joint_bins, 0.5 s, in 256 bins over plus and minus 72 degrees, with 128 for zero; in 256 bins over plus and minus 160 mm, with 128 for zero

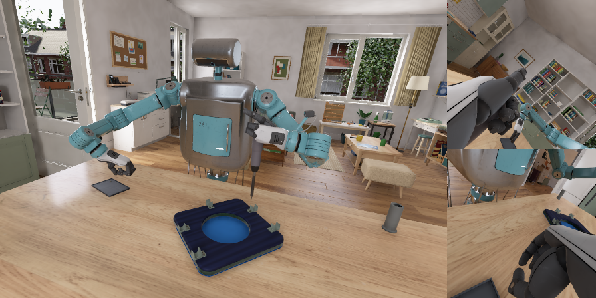R joints 56 48 -51 80 103 -98 -75, 420 -277 78, -28 -4 -96, -27 96 4, 0, tips 18 35 107, 19 58 108, 7 43 74. L joints 34 46 -6 96 139 -76 24, 433 220 364, -55 -83 7, -84 54 -5, 0, tips 64 -96 80, 22 -33 63, 5 -30 62. Torso joints 271. Base. Camera 1108 356 497, -91 -27 -30, -31 95 7

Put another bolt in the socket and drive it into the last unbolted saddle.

154 128 80 127 124 113 64 0 128 128 128 128 128 128 128 128 128 115 130 136 110 130 112 110 0 126 127 127 128 128 128 128 128 128 129 128 128 128
